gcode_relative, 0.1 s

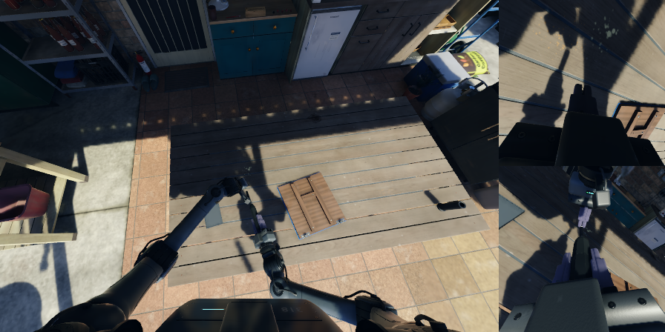R 267 -36 153, 89 30 -35, 46 -59 66, 29. L 453 31 91, 28 -26 -92, 42 -83 37, 2. Base. Head 0 69. Camera 216 0 1003, 36 0 -93, 0 -100 0

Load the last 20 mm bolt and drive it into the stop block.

T1 G91 G1 X0.0 Y0.0 Z0.0 A0.0 B0.0 C0.0 S0.0
T2 G91 G1 X0.0 Y0.0 Z0.0 A0.0 B0.0 C0.0 S0.0
